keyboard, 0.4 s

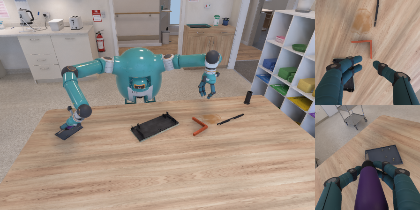R -535 719 856, -67 68 28, 54 20 82, 24, tips 0 -20 144, 12 21 146, -12 21 146. L 294 565 970, 0 100 0, 53 0 -85, 24, tips 0 21 145, 12 -20 147, -12 -20 147. Base. Camera 1586, 0 55 84, 100 0 0

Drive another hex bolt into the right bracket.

R> d30 f31 w7 i5 q8 j14 x15
